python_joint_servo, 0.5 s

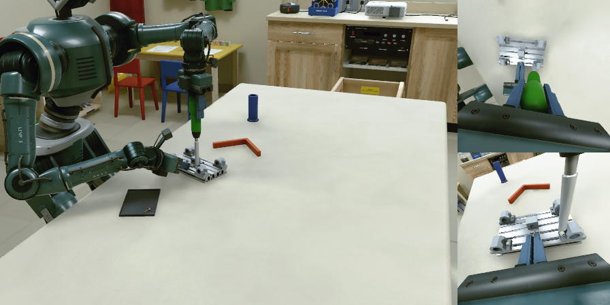R joints 10 28 -40 111 61 -44 143, 396 18 33, 30 83 -46, 94 -34 0, 3. L joints 97 15 -90 89 98 -92 -45, 448 4 217, -1 0 -100, 87 -50 -1, 36. Torso joints 356. Base. Camera 1052 -1245 682, -34 85 -39, 93 37 -1
right.servo_j([0.180, 0.480, -0.702, 1.932, 1.056, -0.769, 2.500])
right.gripper.move(0.003)
left.servo_j([1.698, 0.258, -1.562, 1.559, 1.703, -1.609, -0.786])
left.gripper.move(0.036)
torso.move(0.356)
base.move(0.000, 0.000, 0.000)

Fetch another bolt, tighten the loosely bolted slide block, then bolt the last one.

right.servo_j([0.180, 0.482, -0.704, 1.930, 1.052, -0.774, 2.501])
right.gripper.move(0.000)
left.servo_j([1.676, 0.258, -1.574, 1.563, 1.682, -1.592, -0.785])
left.gripper.move(0.026)
